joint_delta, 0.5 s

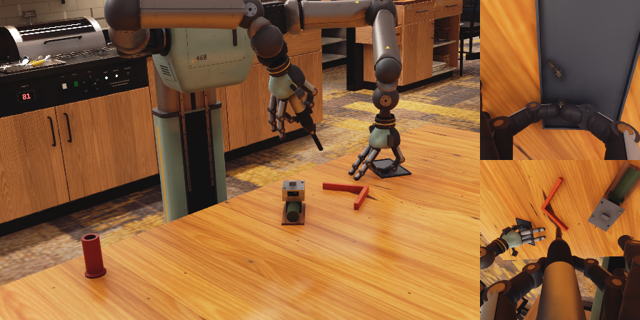R joints 109 27 -103 95 -55 32 -91, 526 23 264, -13 49 -86, -20 -86 -47, 20, tips 0 -20 144, 23 77 145, 0 18 145, -23 77 145. L joints 96 58 -125 103 -60 -3 21, 469 363 4, 0 -1 -100, 38 93 -1, 0, tips 0 9 129, 23 -95 136, 0 -7 129, -23 -94 136. Torso joints 698. Base. Camera 1766 -872 660, -82 47 -32, 51 86 -6

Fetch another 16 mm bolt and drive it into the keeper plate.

R501500500500500501500485t500526487i500500500m500461477r500500500 L501500499502497496502500t500497498i500509505m500504498r500502501 B500500500
